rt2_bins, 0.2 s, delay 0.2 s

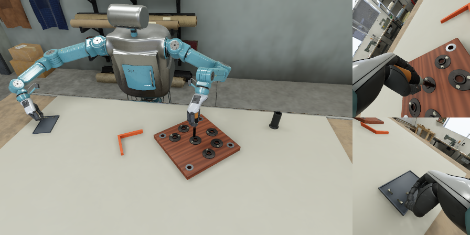R 538 -479 777, -16 26 -95, 85 52 0, 0, tips 19 40 105, 19 54 107, 6 45 64. L 577 410 890, 4 10 -99, -94 35 -1, 20, tips 15 -23 125, 24 -60 126, 6 -55 126. Base. Camera 1351 481 1550, -76 -16 -63, -18 98 -3

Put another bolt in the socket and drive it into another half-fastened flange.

0 128 134 137 134 131 128 254 128 128 128 128 128 128 128 128 128 128 127 131 128 128 128 242 128 128 128 128 128 128 128 128 128 128 128 128
